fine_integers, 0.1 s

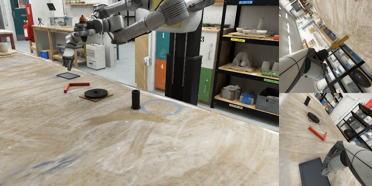R 510 -522 53, 14 -5 -99, 72 69 6, 0, tips 19 45 122, 20 57 123, 7 48 68, -11 47 60. L 717 -66 348, 93 38 -6, -37 93 4, 0, tips 23 -64 115, 22 -41 73, 6 -40 72, -10 -37 66. Base. Camera 1307 857 457, -69 -63 -35, -67 74 1
50984,-52158,5287,11795,27546,128,0,1877,4528,12232,1954,5698,12303,738,4812,6779,-1092,4705,6023,71719,-6611,34829,-2784,16157,3296,0,2251,-6412,11522,2161,-4066,7259,632,-3989,7209,-1020,-3705,6576,0,0,0

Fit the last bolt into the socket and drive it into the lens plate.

55580,-52629,7294,11139,26039,163,0,1946,5058,11971,2040,5144,12026,735,4763,6818,-1091,4713,6025,72662,-6236,34892,-2777,16219,3262,0,2447,-7106,11051,2226,-4871,6061,668,-4998,6327,-1114,-4498,5959,-3,-13,1
